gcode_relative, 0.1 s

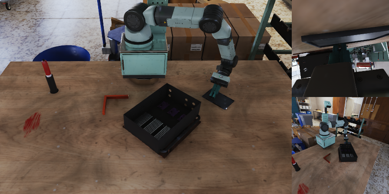R 212 378 25, 68 -46 -57, 56 83 0, 6. Camera 1176 1 897, -74 1 -67, 1 100 0

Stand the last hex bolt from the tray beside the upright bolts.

G91 G1 X-4.2 Y1.3 Z4.3 A0.5 B1.0 C-0.5 S4.8
